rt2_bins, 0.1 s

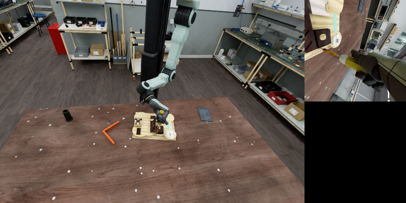R 218 -559 938, 38 -84 -38, 89 44 -10, 0, tips 80 114 95, 28 41 85, 7 39 69, -16 37 60. Base. Camera 347 -1039 1592, -28 68 -68, 89 45 9

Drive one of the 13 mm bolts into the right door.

0 128 128 126 128 128 128 255 128 128 128 128 128 128 128 128 128 128 128 128 128 128 128
